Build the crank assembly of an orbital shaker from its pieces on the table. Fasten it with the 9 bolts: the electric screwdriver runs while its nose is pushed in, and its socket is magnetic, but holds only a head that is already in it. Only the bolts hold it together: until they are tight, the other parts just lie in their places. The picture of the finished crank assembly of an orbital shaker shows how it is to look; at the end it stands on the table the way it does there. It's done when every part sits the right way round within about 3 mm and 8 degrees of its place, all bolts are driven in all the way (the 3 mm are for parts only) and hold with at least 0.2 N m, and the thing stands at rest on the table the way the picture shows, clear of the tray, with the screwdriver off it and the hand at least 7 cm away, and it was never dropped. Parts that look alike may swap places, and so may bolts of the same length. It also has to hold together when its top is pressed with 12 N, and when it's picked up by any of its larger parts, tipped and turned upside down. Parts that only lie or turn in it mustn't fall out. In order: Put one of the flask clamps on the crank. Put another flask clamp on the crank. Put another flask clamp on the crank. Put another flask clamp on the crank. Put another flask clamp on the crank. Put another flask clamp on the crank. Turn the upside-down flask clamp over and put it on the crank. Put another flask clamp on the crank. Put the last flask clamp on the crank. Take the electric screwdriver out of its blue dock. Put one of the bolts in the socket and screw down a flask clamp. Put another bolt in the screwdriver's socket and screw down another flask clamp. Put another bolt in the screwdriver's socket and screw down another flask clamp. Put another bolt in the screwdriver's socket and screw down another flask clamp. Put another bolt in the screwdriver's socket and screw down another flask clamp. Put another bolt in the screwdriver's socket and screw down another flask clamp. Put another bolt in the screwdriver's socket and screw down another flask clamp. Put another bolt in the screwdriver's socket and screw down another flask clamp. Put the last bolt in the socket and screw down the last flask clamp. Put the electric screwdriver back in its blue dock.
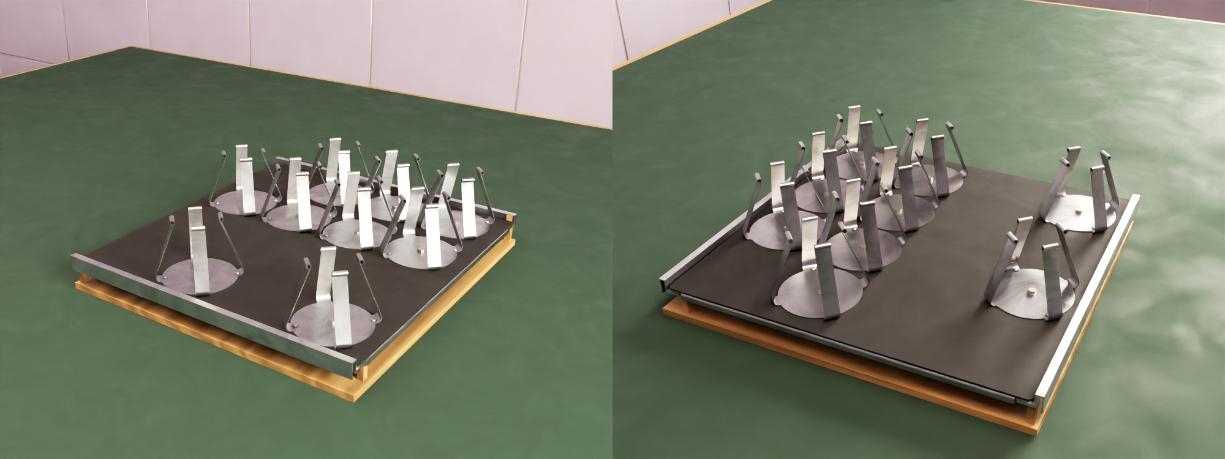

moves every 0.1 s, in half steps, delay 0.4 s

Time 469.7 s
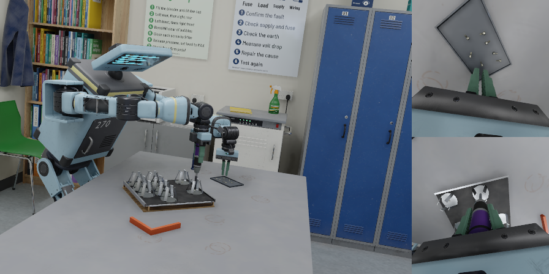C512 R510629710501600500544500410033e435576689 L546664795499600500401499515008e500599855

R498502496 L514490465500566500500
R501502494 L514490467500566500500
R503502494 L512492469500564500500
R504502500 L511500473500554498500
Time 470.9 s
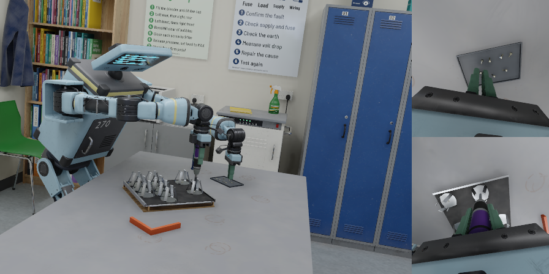C512 R510630710500600499544499410033e436577690 L552664777499600500475499597008e502598834

R504506502
R502506502
R500506504
R498506502
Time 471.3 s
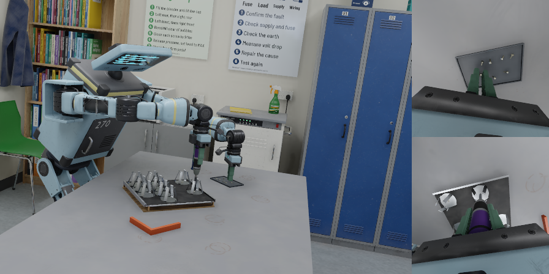C512 R510630710501600500544500410033e435577689 L552665777499600500474499597008e502598834

R498506500
hold
R500502498
R502502500
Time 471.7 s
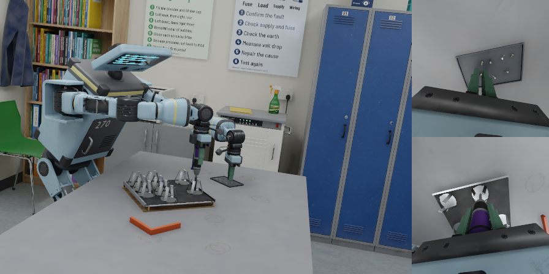C512 R510630710501600499544499410033e436577690 L552665777499600500474500597008e502598834

hold
hold
hold
R500502500
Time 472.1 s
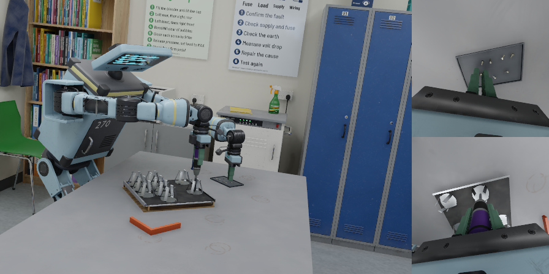C512 R510631710501600500544500410033e435577689 L552665777499600500474500597008e502598834

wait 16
L500502500
R500504500 L498504500
R502506500 L494508499
R502508500 L492512499500498500500
R502510502 L494514499500496500500
